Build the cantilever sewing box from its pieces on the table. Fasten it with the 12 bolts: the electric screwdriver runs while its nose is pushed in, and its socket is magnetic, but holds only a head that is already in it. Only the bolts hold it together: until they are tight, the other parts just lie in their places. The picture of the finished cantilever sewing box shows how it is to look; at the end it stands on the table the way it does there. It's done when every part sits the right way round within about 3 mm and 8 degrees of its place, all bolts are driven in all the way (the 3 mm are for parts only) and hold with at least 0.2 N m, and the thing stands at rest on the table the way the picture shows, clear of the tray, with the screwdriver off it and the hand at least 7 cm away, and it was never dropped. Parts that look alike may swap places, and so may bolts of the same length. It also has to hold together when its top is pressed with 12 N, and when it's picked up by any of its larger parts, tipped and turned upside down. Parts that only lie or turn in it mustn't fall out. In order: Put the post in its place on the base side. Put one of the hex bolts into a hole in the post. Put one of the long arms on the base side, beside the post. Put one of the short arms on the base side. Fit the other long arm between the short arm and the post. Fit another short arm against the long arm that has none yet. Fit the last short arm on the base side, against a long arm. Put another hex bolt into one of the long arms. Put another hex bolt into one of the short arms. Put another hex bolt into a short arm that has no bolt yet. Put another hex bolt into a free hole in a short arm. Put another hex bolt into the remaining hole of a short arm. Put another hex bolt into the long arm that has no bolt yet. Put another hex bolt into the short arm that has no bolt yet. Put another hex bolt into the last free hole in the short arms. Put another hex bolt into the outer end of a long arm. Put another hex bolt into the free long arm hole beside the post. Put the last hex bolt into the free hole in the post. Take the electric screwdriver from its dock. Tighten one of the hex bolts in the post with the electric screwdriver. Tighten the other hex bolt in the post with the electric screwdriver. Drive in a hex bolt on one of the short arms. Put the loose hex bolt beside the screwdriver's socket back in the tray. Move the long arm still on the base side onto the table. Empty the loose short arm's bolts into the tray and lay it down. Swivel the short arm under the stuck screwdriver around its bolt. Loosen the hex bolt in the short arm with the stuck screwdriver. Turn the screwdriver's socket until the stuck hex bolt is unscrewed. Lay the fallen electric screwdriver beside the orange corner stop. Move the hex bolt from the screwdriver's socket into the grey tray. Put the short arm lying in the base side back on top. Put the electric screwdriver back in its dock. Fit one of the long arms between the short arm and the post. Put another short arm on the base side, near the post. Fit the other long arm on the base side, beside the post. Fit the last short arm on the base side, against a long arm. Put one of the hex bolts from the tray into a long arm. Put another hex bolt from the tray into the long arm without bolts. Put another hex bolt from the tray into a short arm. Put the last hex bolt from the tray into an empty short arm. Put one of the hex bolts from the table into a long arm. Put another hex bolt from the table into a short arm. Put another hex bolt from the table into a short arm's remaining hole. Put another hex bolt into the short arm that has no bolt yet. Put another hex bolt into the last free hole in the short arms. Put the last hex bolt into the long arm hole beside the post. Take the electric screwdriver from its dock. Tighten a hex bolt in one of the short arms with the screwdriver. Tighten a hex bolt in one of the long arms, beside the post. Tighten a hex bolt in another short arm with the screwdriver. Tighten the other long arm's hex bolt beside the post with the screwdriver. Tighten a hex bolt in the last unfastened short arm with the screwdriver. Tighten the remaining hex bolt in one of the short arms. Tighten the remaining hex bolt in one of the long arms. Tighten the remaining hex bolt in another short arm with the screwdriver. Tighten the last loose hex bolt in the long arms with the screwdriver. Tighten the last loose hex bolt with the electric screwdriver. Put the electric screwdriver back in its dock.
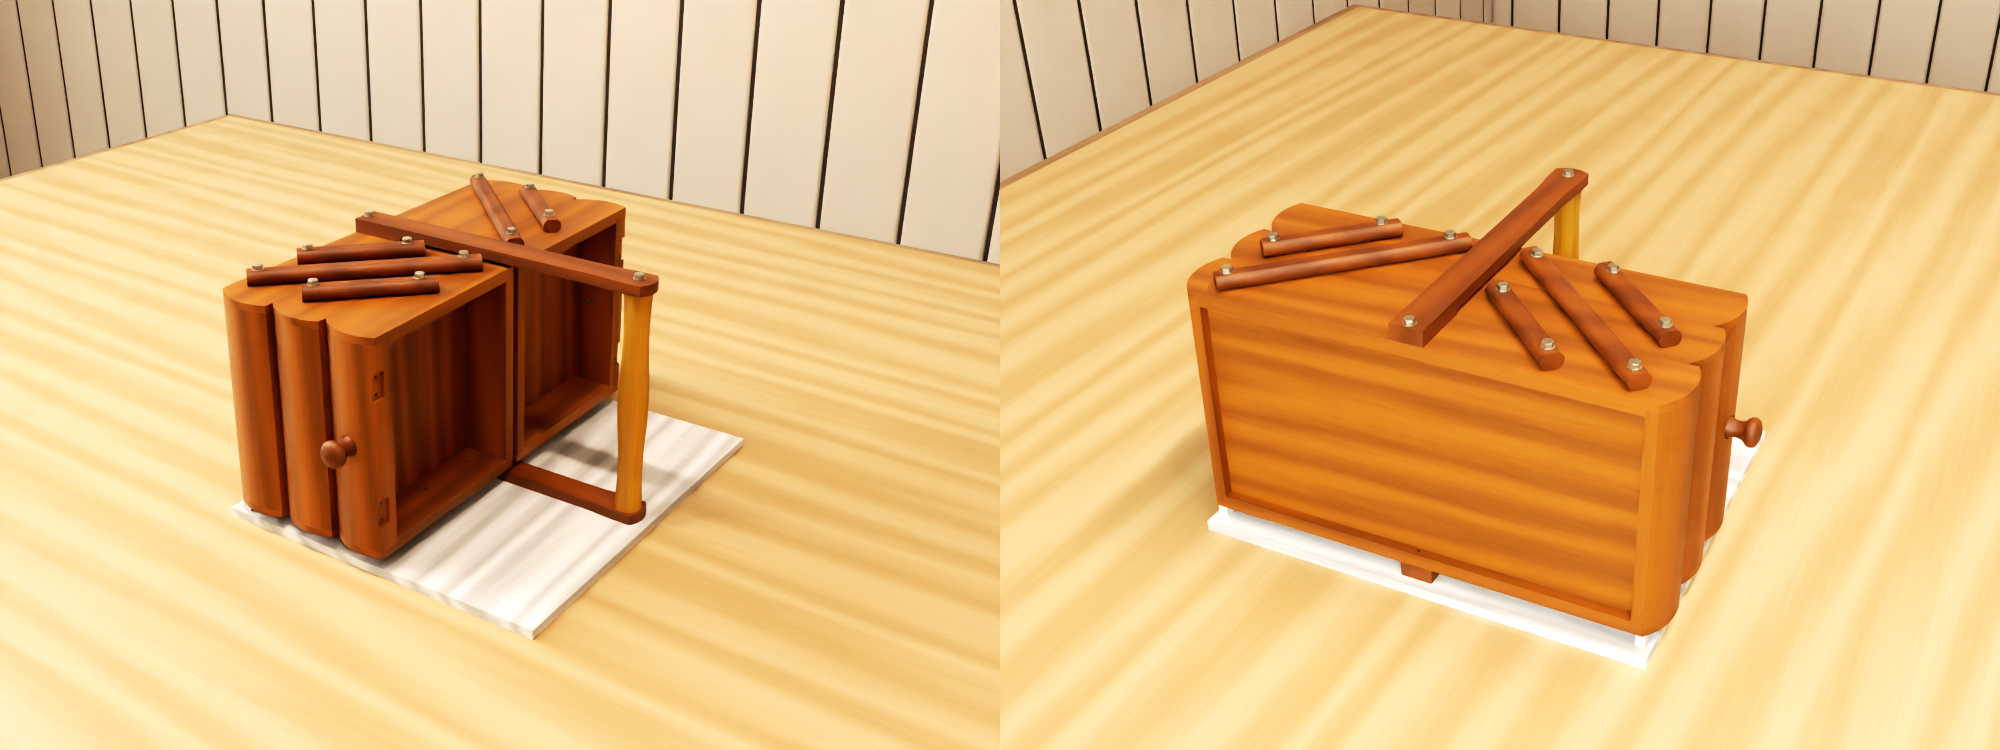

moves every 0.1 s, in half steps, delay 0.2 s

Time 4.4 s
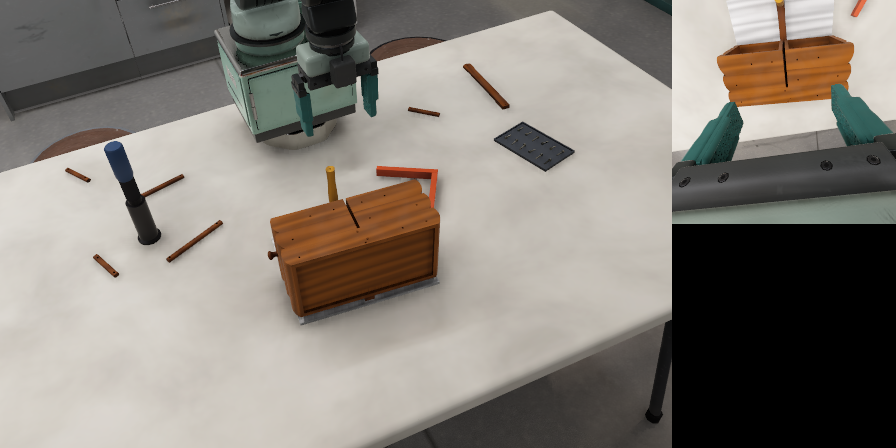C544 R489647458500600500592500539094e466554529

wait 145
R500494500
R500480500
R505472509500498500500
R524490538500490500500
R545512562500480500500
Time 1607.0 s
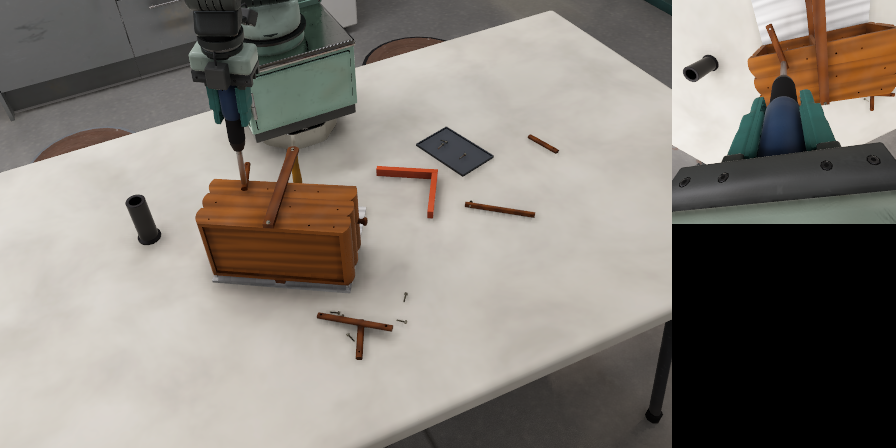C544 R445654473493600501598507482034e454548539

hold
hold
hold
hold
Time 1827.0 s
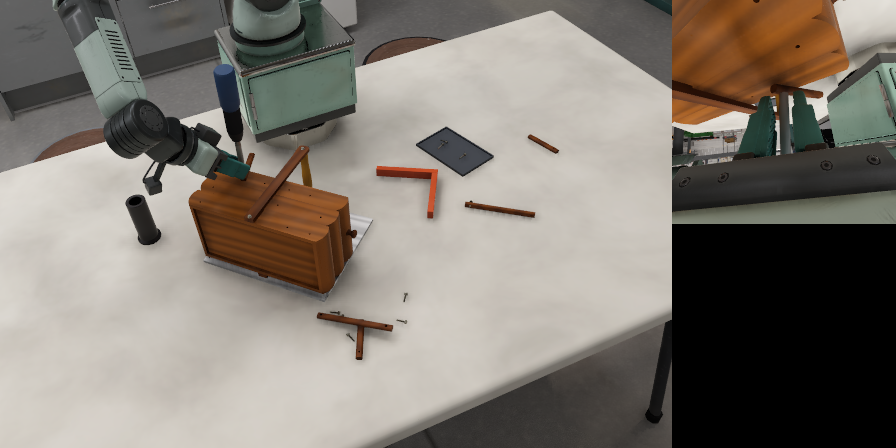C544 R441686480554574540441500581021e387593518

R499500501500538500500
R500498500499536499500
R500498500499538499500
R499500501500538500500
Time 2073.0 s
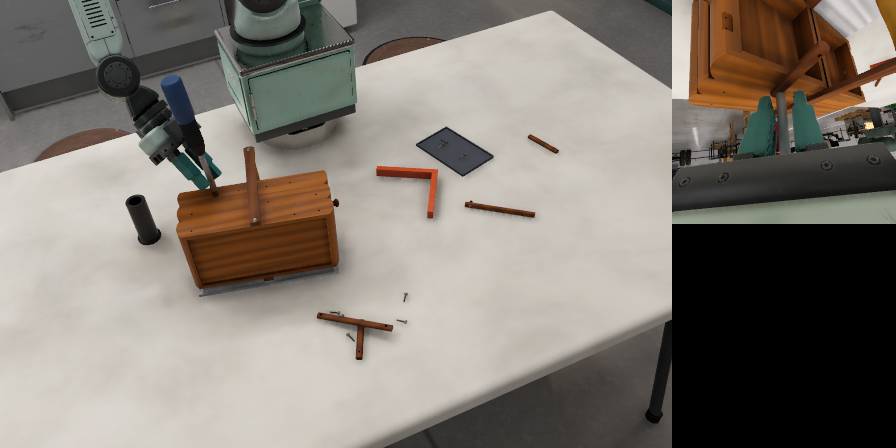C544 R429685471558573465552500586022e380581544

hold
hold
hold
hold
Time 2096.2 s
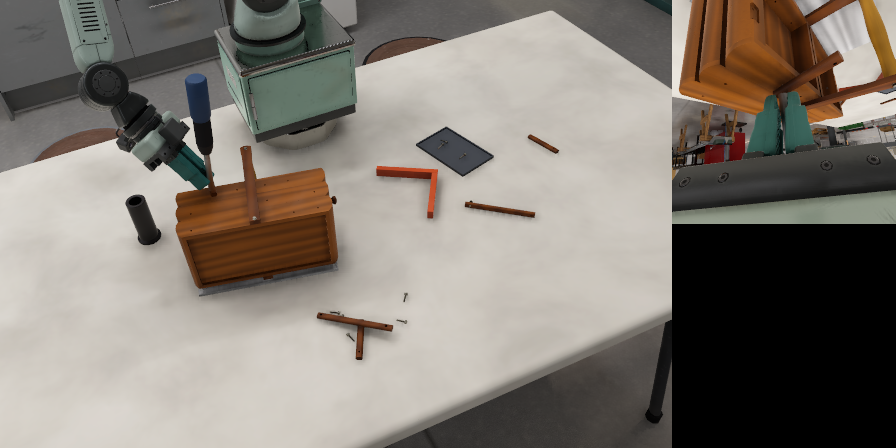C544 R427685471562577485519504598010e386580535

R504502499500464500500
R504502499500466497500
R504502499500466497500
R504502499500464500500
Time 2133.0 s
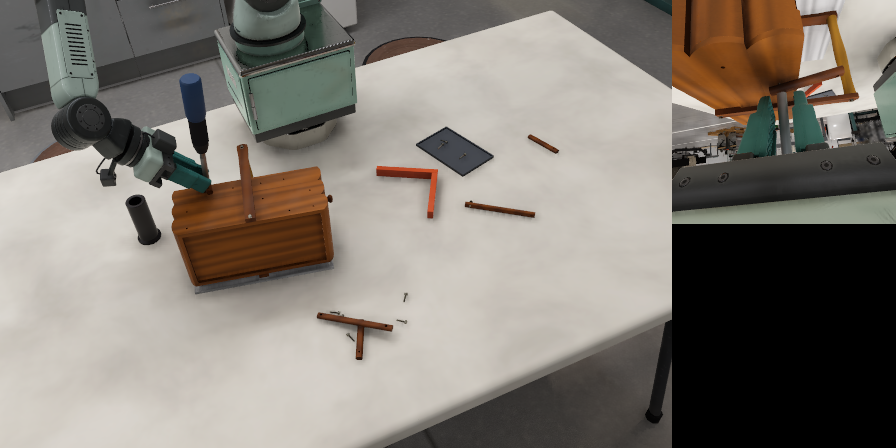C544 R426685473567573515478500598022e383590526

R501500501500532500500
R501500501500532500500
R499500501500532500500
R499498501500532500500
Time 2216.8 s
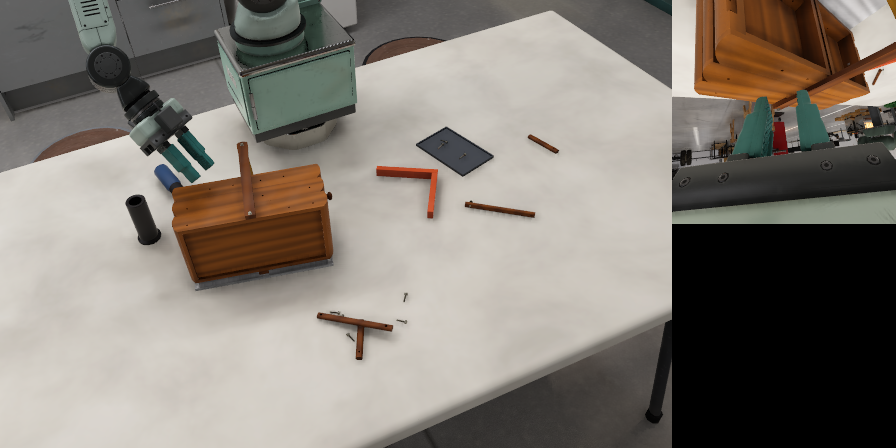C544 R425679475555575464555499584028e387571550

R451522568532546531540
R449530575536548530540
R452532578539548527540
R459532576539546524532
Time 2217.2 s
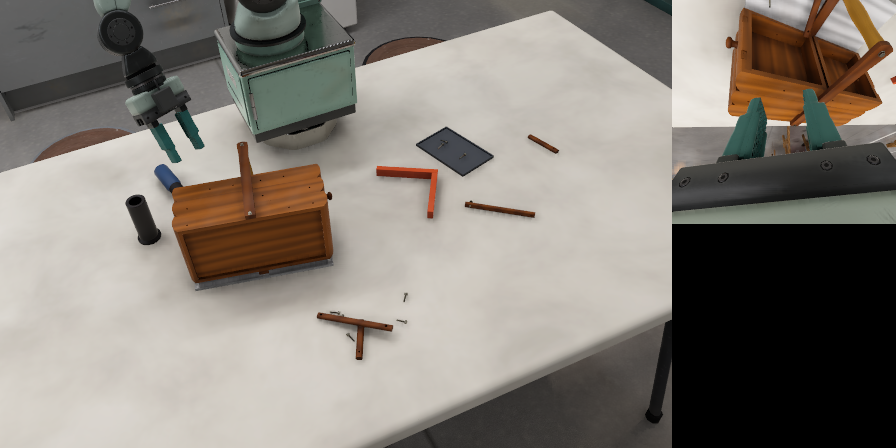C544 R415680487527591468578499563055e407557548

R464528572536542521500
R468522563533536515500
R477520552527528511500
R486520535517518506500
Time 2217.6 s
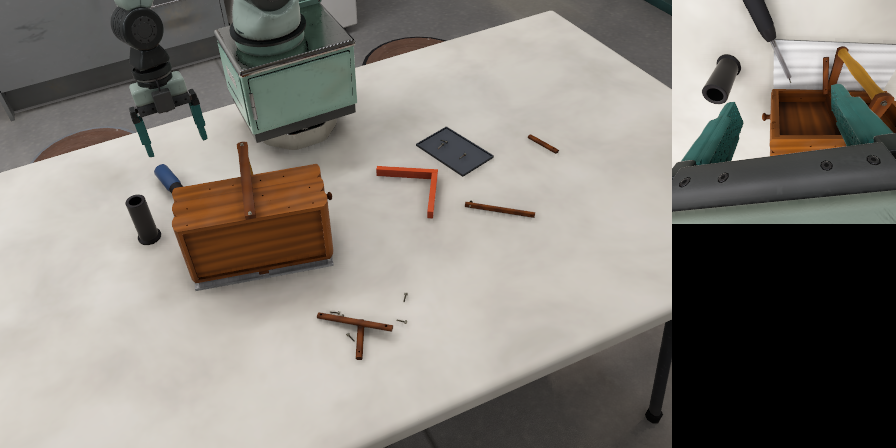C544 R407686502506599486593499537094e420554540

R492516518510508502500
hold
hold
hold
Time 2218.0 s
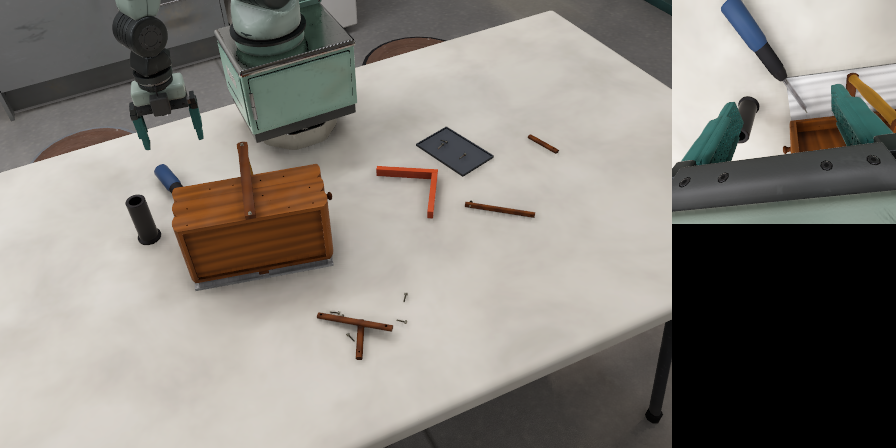C544 R404690510500600499597500522094e424555532

hold
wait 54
R496504504500494500462
R484512512500478500500
R473520517500464500500
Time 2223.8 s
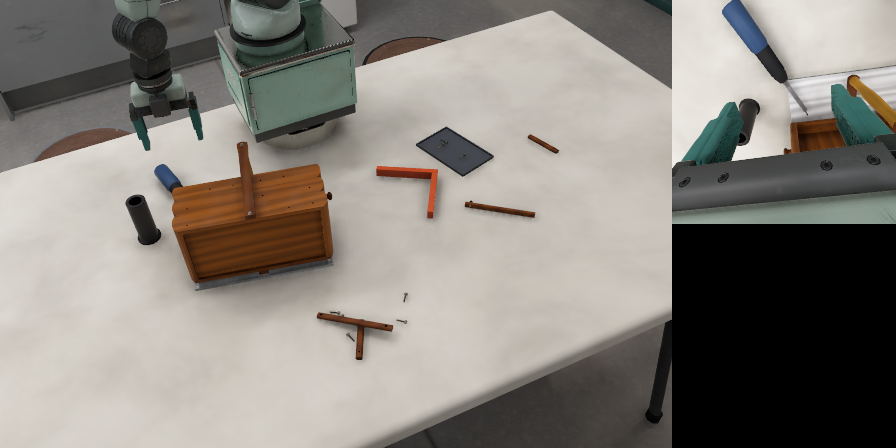C544 R404690510500600499597500523094e424556532

R465524521500456500500
R468522519500458500500
R474518516500466500500
R484512509501480501500
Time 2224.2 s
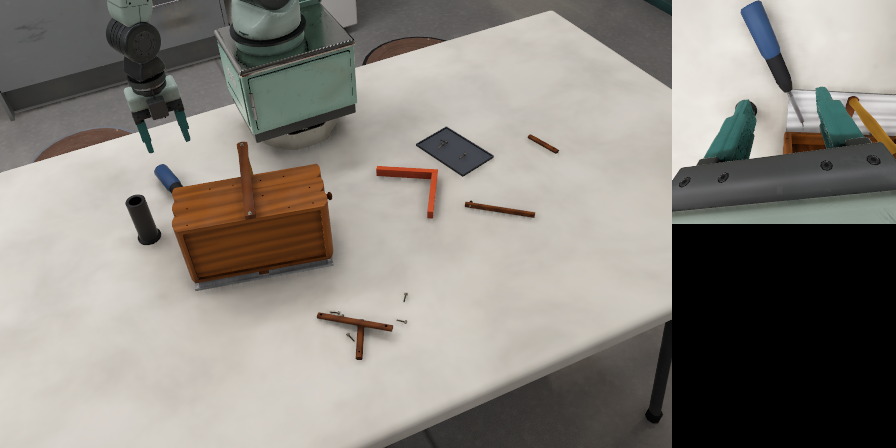C544 R398694514501600500587500549056e414559533

R493504504501492501500
R499500501500498500500
hold
R500500500
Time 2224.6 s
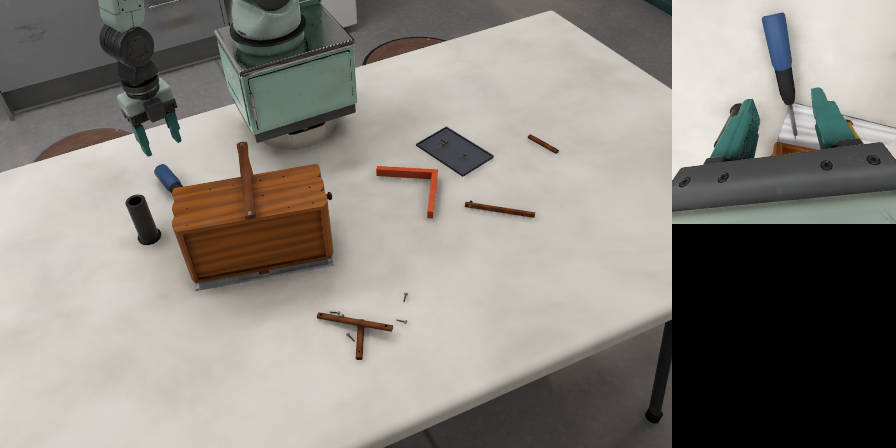C544 R395696515500600500580500560056e412560533

hold
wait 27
R499508501494500497500
R497524503488500493500
R496540507481500485500
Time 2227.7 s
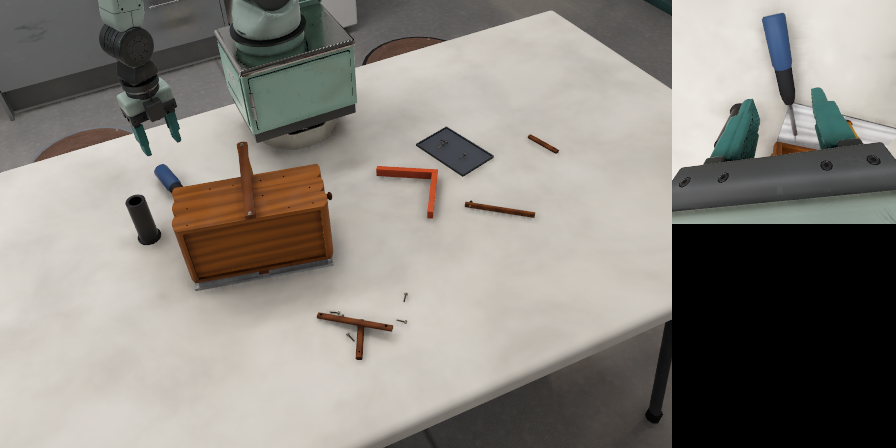C544 R394697515501600498580500560056e410560534

R494552508474500481500
R494556508470502479500
R494556508470502479500
R493550507474500481500
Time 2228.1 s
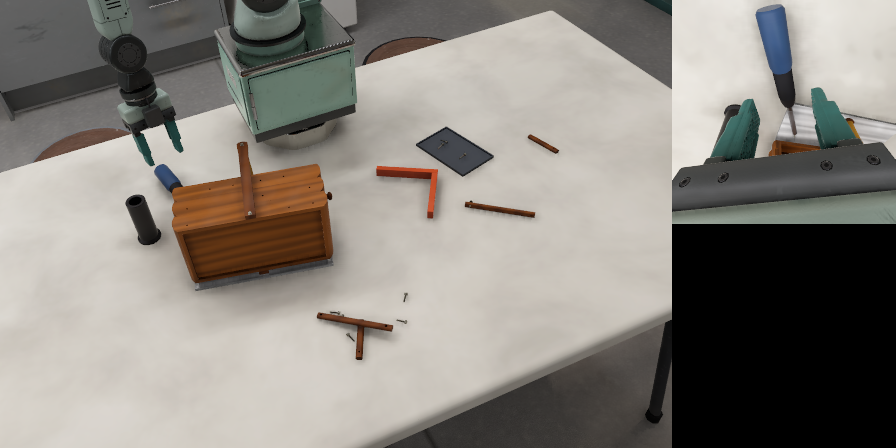C544 R393708517514597481580500560056e386572551

R496540504479500487500
R497534503488500493500
R499532501493500496500
R500530503
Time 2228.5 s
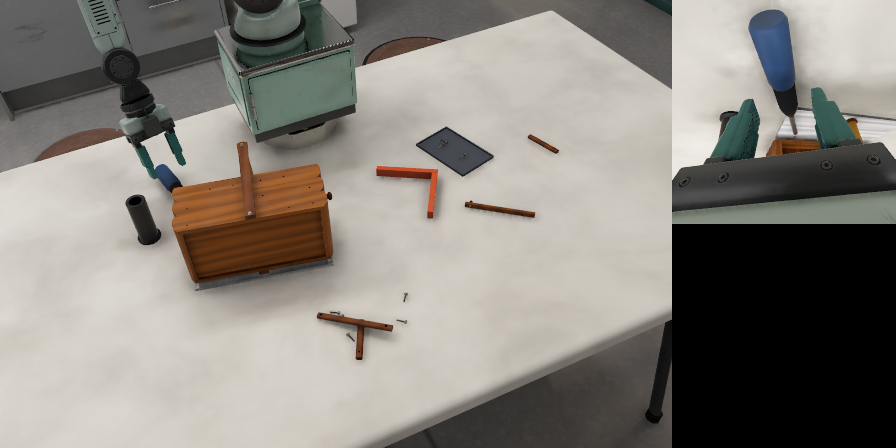C544 R392717518524591467580500560056e371589569

R499530501
R500528500
R500524500
R500516500
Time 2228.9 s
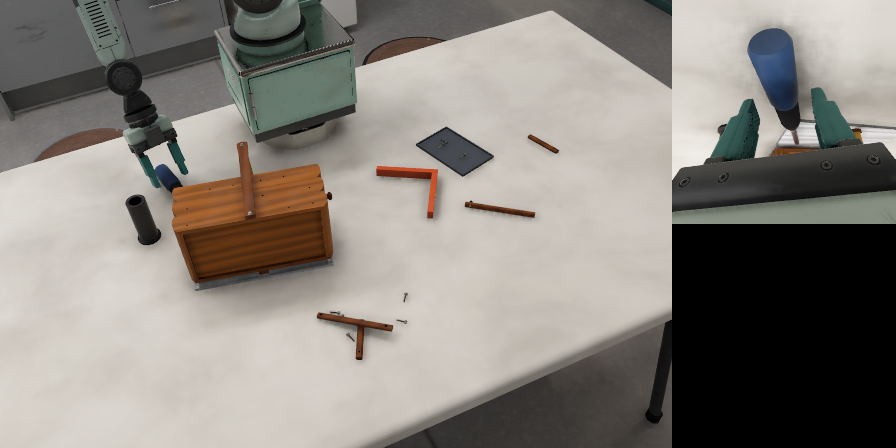C544 R392724518525590466580500559056e367596569

R500508500
hold
hold
hold
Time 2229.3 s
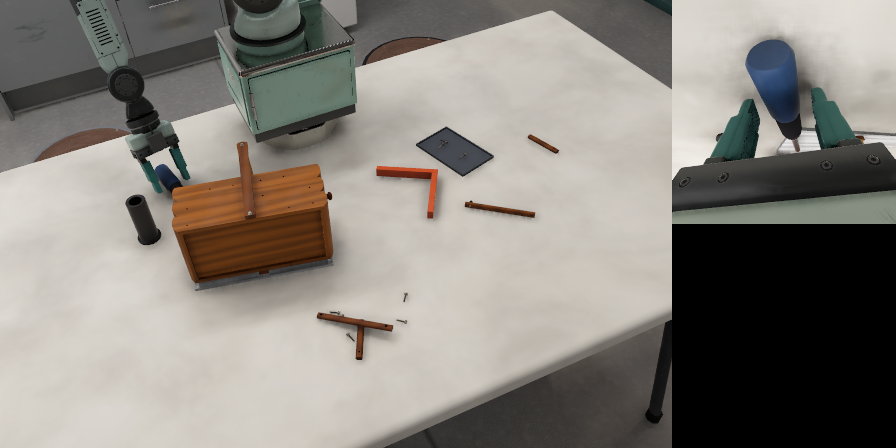C544 R392726518525591466580500559056e366598569

hold
R500504500
R500508500
R500508500
R500508500
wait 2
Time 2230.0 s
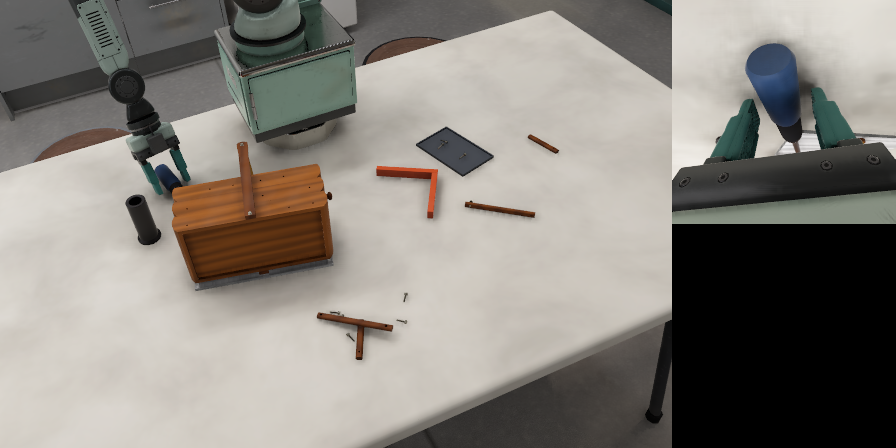C544 R392727518525591466580500559056e366599568

hold
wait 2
R501500501500500500482
hold
R500500500
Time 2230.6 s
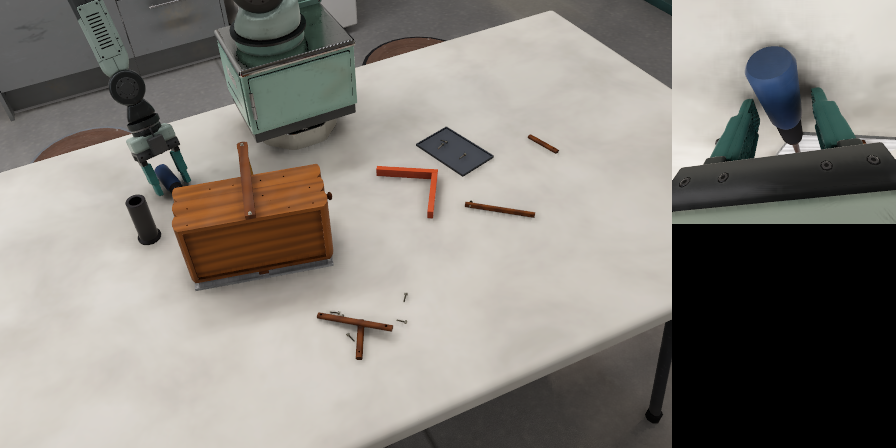C544 R392728518525591466580500559052e365600568

hold
R500500500500500500462
hold
hold
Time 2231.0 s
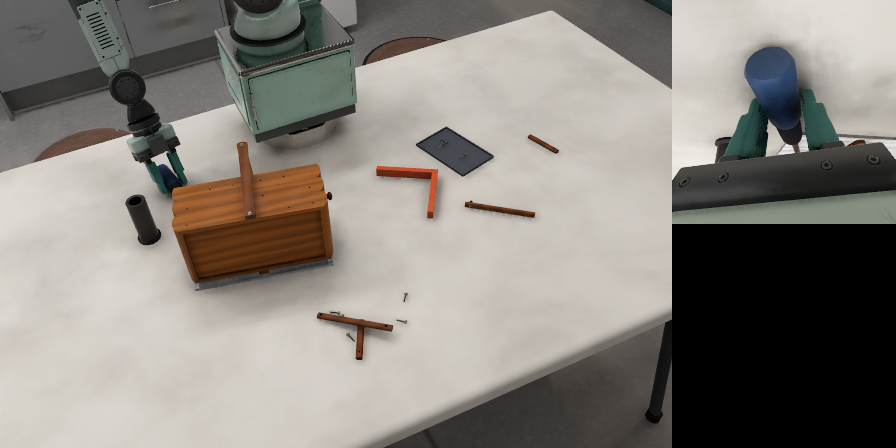C544 R392728518525591466580500559035e365600568

hold
hold
hold
hold
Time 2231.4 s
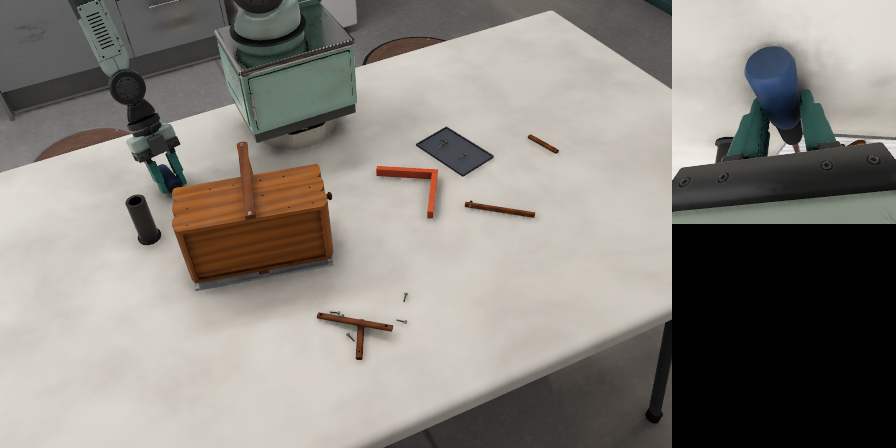C544 R392728518525591466580500559035e365600568

hold
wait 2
R500498500
R500492500
R500488500
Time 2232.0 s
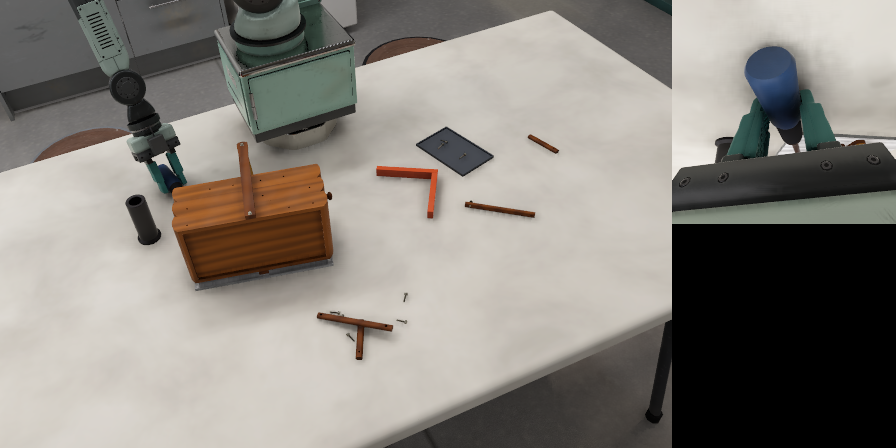C544 R392728518525591466580500559035e365599568

R500486500
R497480503
R496476504
R494474505
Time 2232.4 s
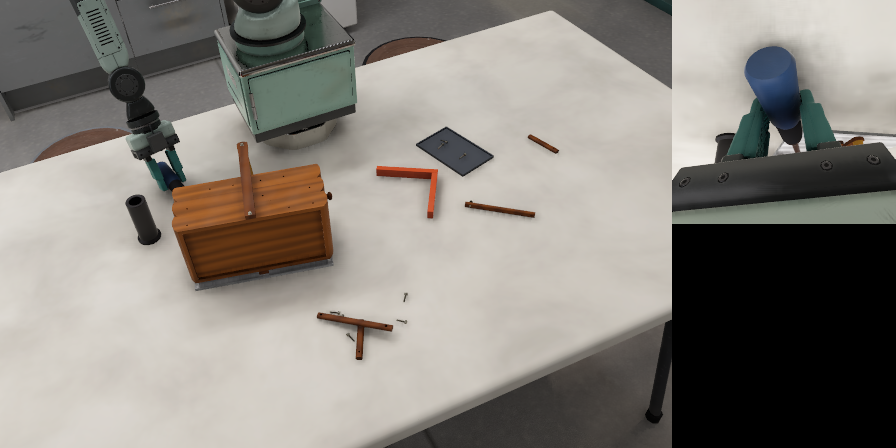C544 R392725519525591466580500559035e367596569

R493474507
R496474507
R496472507
R496476507
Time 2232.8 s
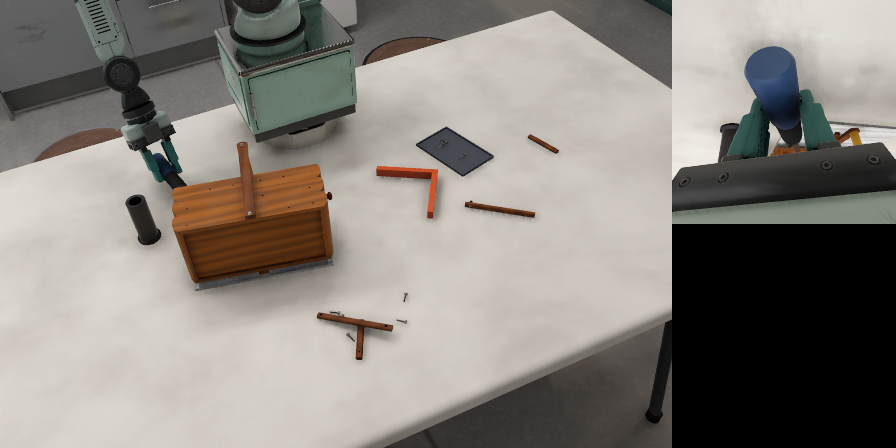C544 R391719520525591466580500559035e369591572

R494480505
R498486504
hold
hold
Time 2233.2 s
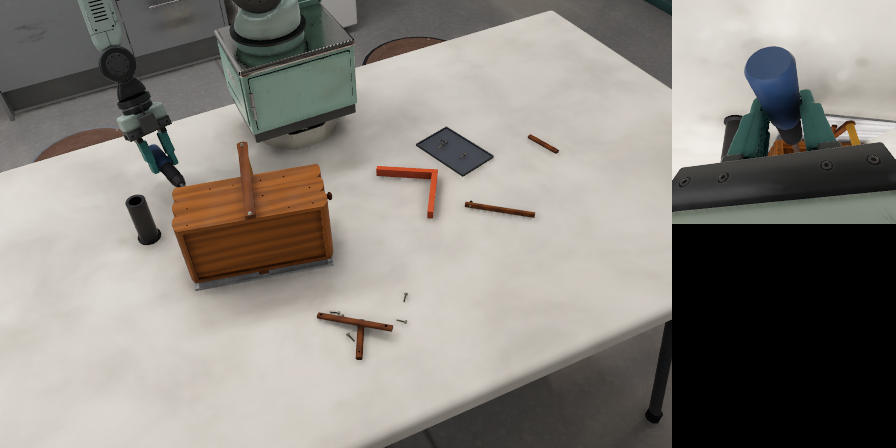C544 R390715521525591466580500559035e372588574

hold
Re497506514
hold
hold
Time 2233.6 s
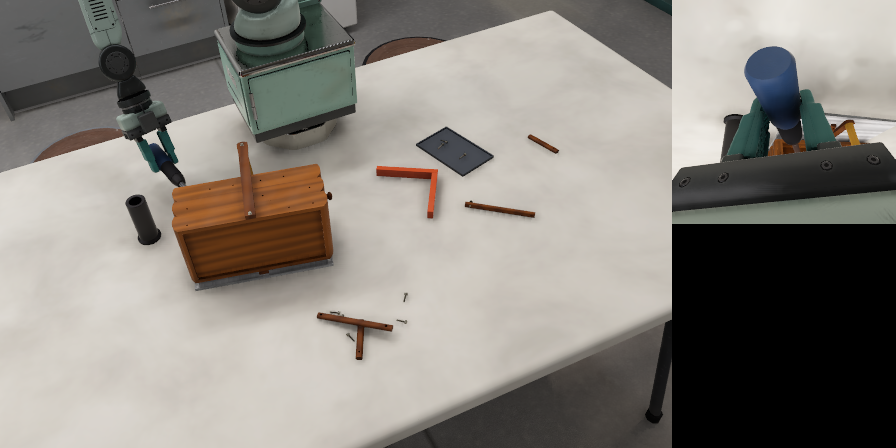C544 R390715521525591466580500560035e372587574

hold
hold
hold
hold
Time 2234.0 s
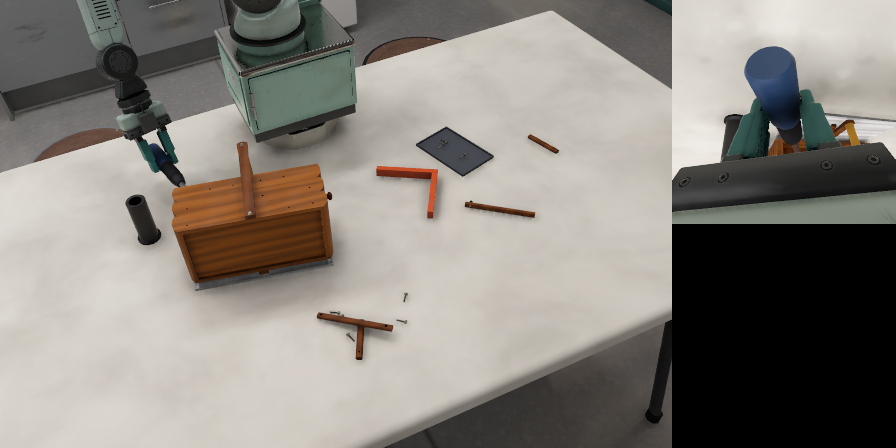C544 R390715521525591466580500559035e371588576

hold
hold
hold
hold
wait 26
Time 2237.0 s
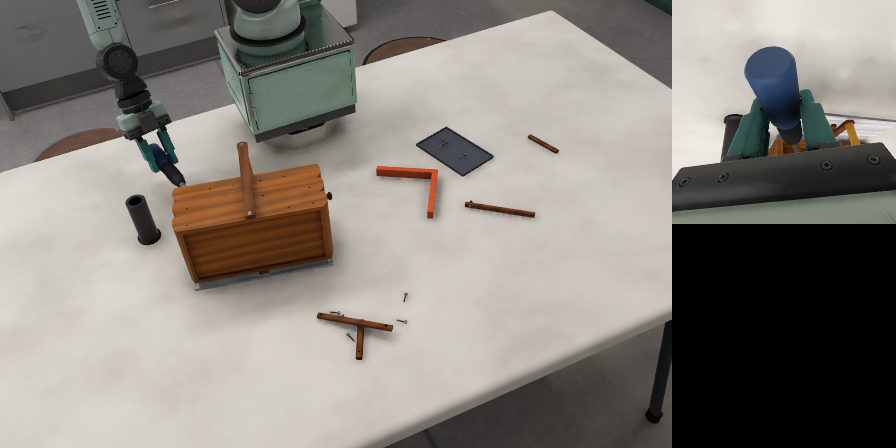C544 R390715521525591466580500559035e371588576

hold
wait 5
R500486500
R500468500
R499450501
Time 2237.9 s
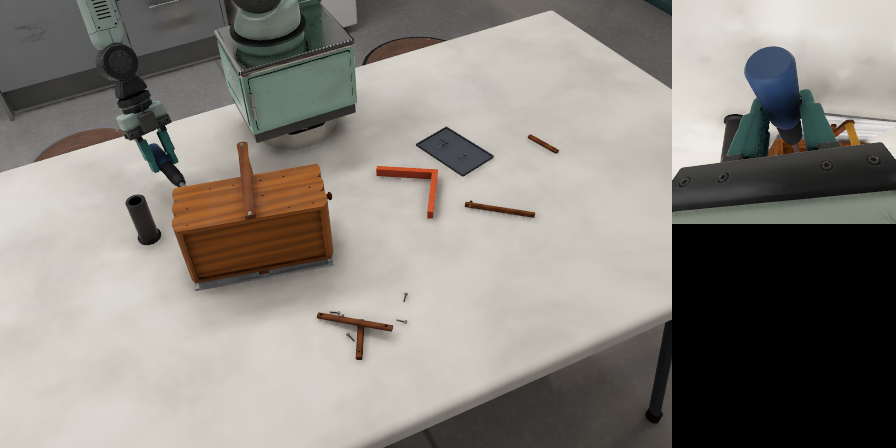C544 R390714521525591466580500559035e372587576

R500438500
R500432500
R501432501
R501432501
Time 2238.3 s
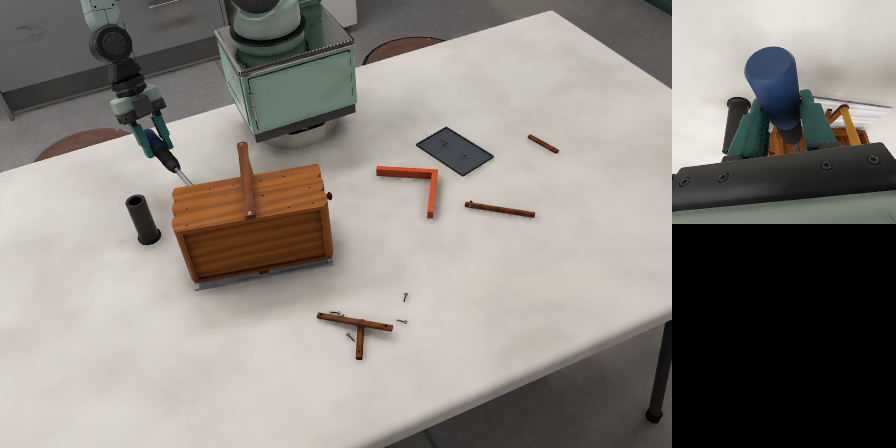C544 R390701521525591466580500559035e380577581

R501434499
R500434497
R500432494
R505436485499494499500
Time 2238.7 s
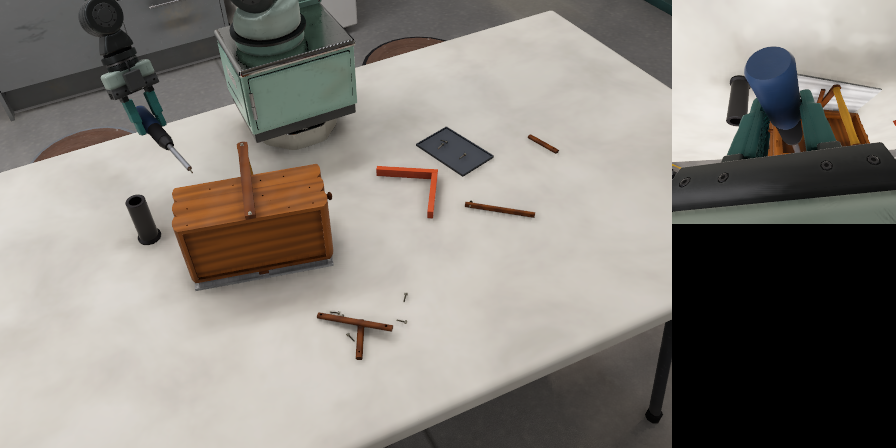C544 R390687521525591466580500559035e390568587

R511442473499488499500
R521458453499480499500
R534476428500470500500
R545490414500464500500
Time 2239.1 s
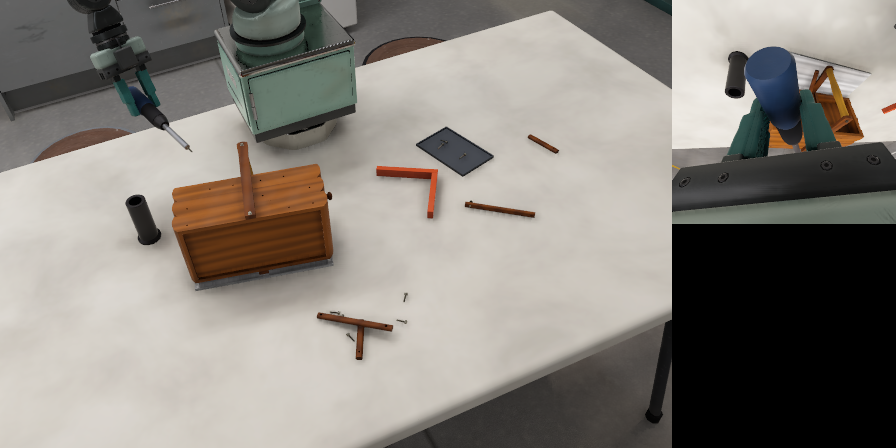C544 R393675515528590468575500566035e396562586

R552498413499462499500
R558502418499464499500
R563502421497466500500
R572502425497466500500
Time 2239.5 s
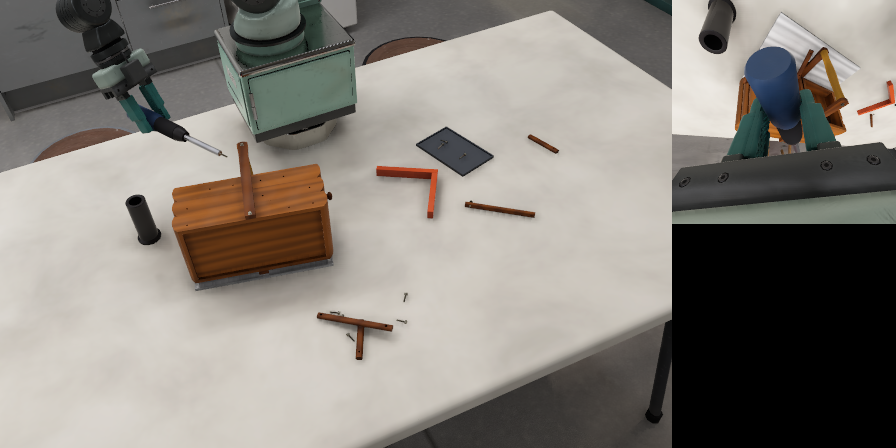C544 R404674497536591478553499585035e390565569

R576502429499466499500
R579502435500466500500
R584502438500466500500
R587502446499466499500
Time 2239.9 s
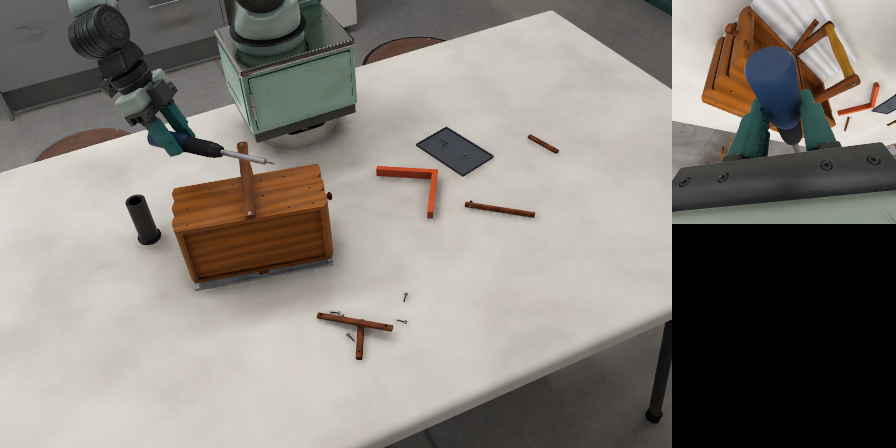C544 R422675481541591488529500596035e389569550

R589504449499466499500
R591504454499466499500
R596502457499464499500
R598500461499462499500
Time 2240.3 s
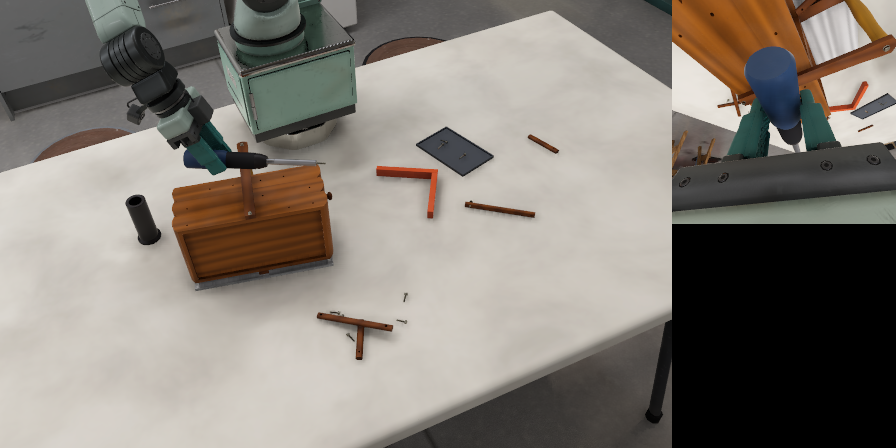C544 R441676470542591499503500600035e393574532

R595502466500462500500
R597502469500460500500
R597504472499458499500
R598508476500456497500
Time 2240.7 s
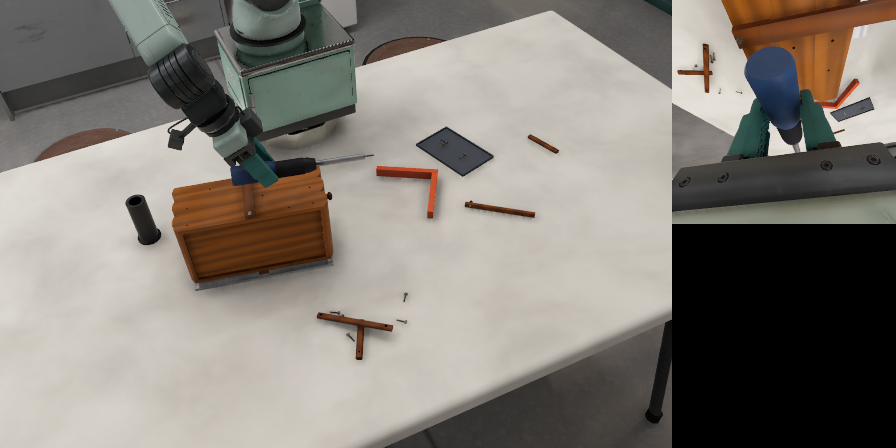C544 R463677463540591511473500596035e402580514

R597510481501454499500
R594522483499454499500
R590540485499454499500
R578560487500458500500
